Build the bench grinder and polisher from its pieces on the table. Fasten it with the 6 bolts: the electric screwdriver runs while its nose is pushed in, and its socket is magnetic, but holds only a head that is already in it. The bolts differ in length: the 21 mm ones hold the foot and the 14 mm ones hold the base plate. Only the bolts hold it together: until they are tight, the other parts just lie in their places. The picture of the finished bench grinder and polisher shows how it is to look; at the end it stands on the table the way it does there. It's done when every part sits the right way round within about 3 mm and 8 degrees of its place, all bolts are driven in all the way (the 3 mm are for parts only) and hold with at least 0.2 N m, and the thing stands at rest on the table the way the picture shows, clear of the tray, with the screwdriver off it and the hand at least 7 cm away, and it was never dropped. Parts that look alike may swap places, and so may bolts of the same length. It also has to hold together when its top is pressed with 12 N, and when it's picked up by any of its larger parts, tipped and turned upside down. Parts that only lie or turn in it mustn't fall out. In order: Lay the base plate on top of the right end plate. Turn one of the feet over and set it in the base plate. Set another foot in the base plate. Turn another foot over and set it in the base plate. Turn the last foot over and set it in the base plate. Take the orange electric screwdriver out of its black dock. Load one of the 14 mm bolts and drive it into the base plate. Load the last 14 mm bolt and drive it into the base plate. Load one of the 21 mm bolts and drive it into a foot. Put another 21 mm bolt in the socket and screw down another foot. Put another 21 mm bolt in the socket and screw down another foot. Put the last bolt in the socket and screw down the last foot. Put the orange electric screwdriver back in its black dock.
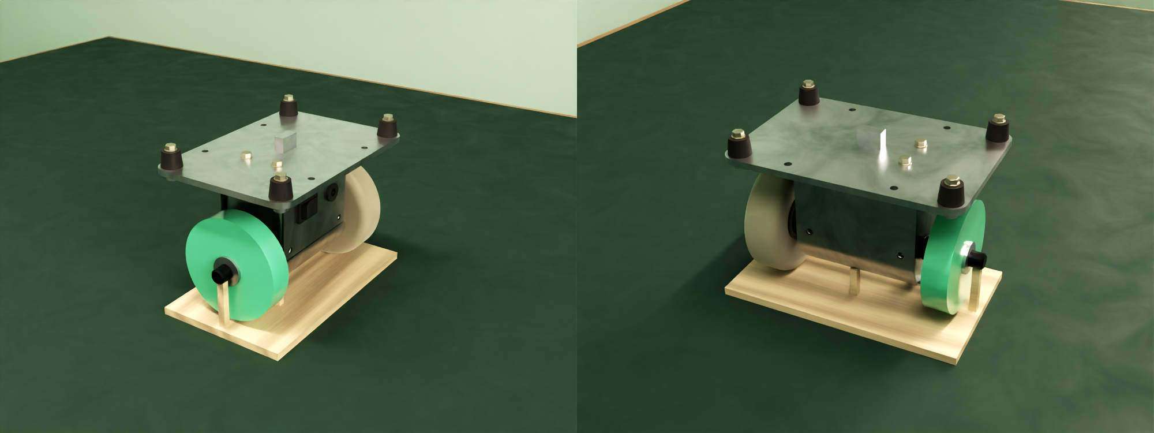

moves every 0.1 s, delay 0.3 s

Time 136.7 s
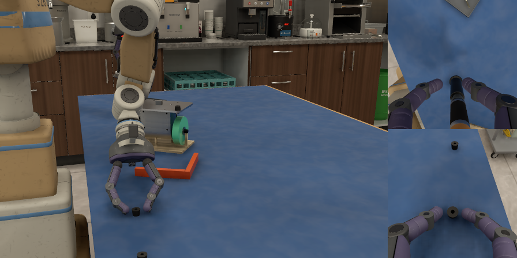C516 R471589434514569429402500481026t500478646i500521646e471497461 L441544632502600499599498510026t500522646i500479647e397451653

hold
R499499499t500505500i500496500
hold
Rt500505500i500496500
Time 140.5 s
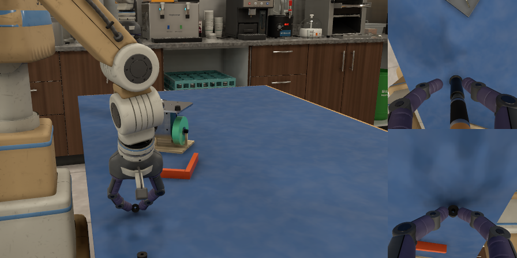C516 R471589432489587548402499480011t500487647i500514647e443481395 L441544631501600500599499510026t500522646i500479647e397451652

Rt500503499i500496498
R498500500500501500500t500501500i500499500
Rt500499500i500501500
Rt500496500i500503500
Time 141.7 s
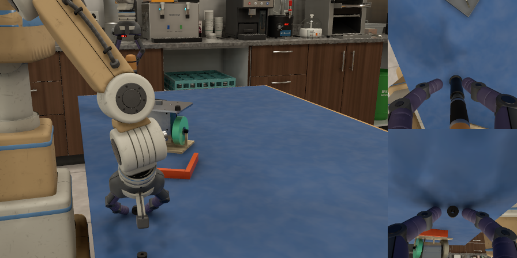C516 R471591432487576564402499481029t500476646i500521647e445487398 L441544631502600500599498510026t500522646i500479647e397451652

R498495505475500495500
R497495507469500495500t500503499
R497496508463500494500t500501501i500503501
R496497508457499493500t500500501
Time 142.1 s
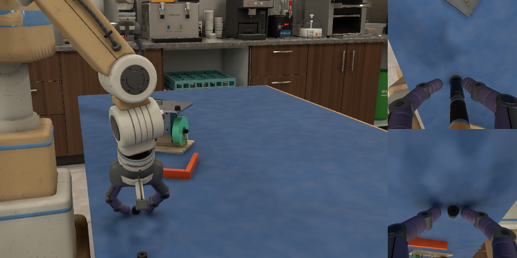C516 R471590433491588546402499481025t500477646i500518646e443483396 L441544631502600500599499510026t500522646i500479647e397451652

R497497508454499491500i500504501
R498498508456499491500e567522590
R499500508460499492500
R499501507465499493500e534531608
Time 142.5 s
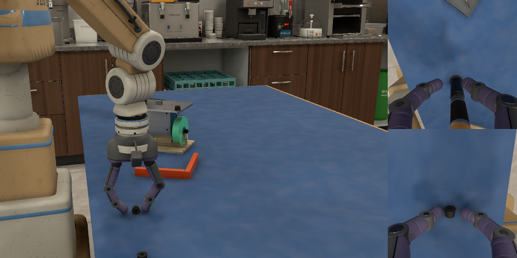C516 R470590433498600501402498481024t500478646i500519646e450480401 L441544631502600500599498510026t500522646i500479647e397451652

R497502507471500494500e515525598
R498502504478500495500e502519579
R498503503484500496500e495516558
R498502501491500498500
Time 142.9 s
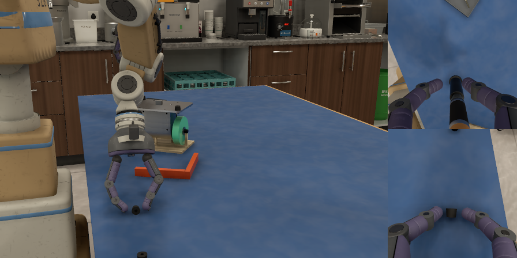C516 R470589435509585447402499481026t500478646i500521647e471491439 L441544632502600499599498510026t500522646i500479647e397451652

R499500500
hold
hold
hold
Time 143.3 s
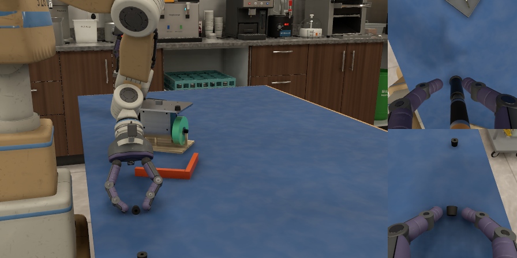C516 R470589436514569429402500480026t500478646i500521647e471497462 L441544632502600499599498510026t500522646i500479647e397451653

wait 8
R499500499
R499501499
hold
hold
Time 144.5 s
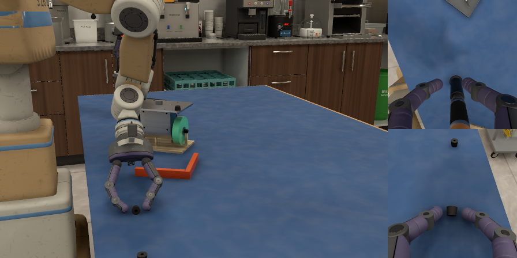C516 R470590436514569429402500481026t500478646i500521647e471497463 L441544632502600499599498510026t500522646i500479647e397451653

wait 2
Rt500506500i500495500
hold
R499499499i500495500
Rt500507500i500495500
Rt500506500i500495500
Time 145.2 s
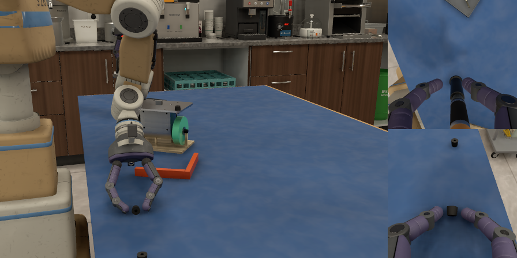C516 R470590436514568429402500480025t500479646i500520647e471497463 L441544632502600499599498510026t500522646i500479647e397451652

Rt500506500i500495500
Rt500503499i500498499
Rt500505497i500494497
hold
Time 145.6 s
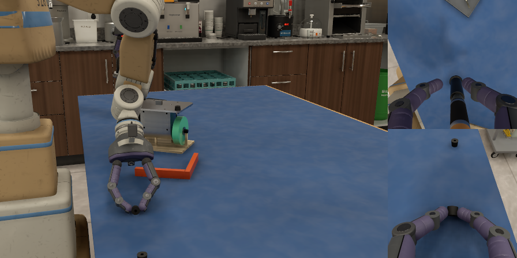C516 R470590436514569429402500480011t500486647i500514647e471497463 L441544632502600499599498510026t500522646i500479647e397451652

Rt500505498i500493497
Ri500493498
hold
hold
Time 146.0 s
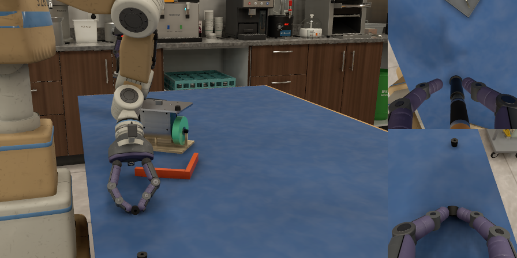C516 R470590436514569429402500480009t500487646i500513647e471497463 L441544632502600499599498510026t500522646i500479647e397451653

R499498499
R499495499
R500492498503500501500
R500492498509501502500e508479480
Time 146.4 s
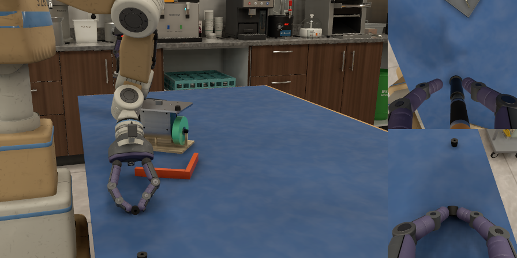C516 R470590436514569429402500480009t500487646i500513647e471497463 L441544632502600499599498510026t500522646i500479647e397451653

R500493497516501503500
R500493496522500504500
R499495495529500506500
R499497494536501508500
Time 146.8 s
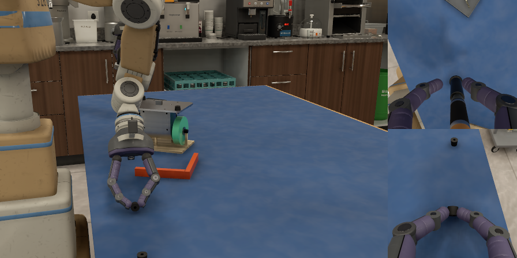C516 R470587436512575435402500481009t500488646i500513647e473493459 L441544632502600499599498510026t500522646i500479647e397451652

R499499495542501508500
R500500496546500508500e427493400
R501500495547500508500e428509427
R502500493545500507500
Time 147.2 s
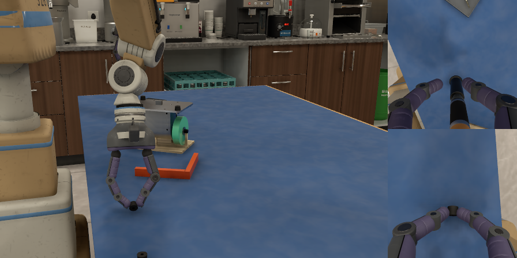C516 R469587435503596473402498482009t500488646i500513647e469478426 L441544632502600499599499510026t500522646i500479647e397451653

R503501493540500506500
R503502494533500504500
R501505495526500504500
R499506497520500503500
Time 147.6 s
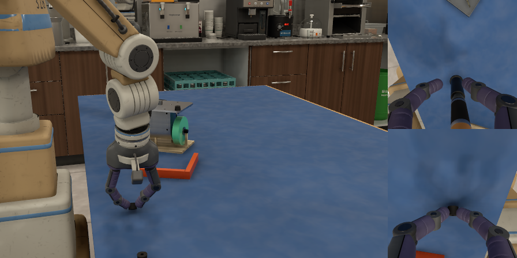C516 R469589435491593536402498481008t500488646i500513647e444479395 L441544631502600500599498510026t500522646i500479647e397452653

R498504498513500502500t500504499
R497502499
Rt500502499i500497499
R498500501500501500500t500500499i500501500
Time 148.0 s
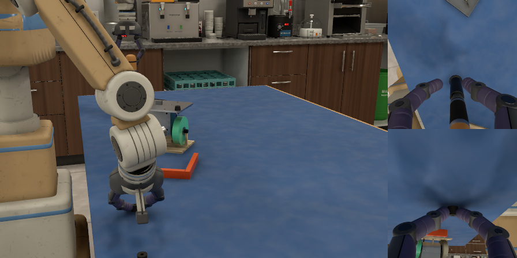C516 R470591434486575565402499480008t500488646i500513647e445486397 L441544631502600500599498510026t500522646i500479647e397452652

Rt500498500i500502500
Rt500496500i500504500
Rt500490500i500509500
Rt500489500i500509500
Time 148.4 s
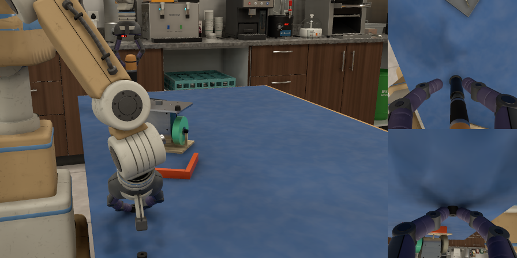C516 R470591434486572568402500481009t500487646i500513647e445489398 L441544631502600500599498510026t500522646i500479647e397452652

Rt500490500i500509500
Ri500507500
R499498500496500499500i500503500
R499495501490500498500t500503500i500495499
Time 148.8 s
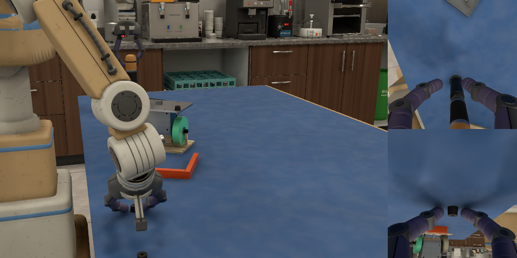C516 R470591434486572568402499481023t500480645i500519646e445489398 L441544631502600500599498510026t500522646i500479647e397452652

R499494504482500497500i500493499e492484492
R498495506472500495500t500504500
R497495506466499494500
R498496508464499494500t500500501i500503501
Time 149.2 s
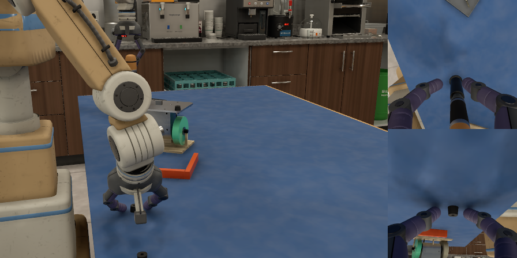C516 R470590434488579560402500481028t500477645i500522646e444486397 L441544631502600500599499510026t500522646i500479647e397452652

R499497507468500494500t500499501
R499500505476500495500
R499501504485499497500
R499501502
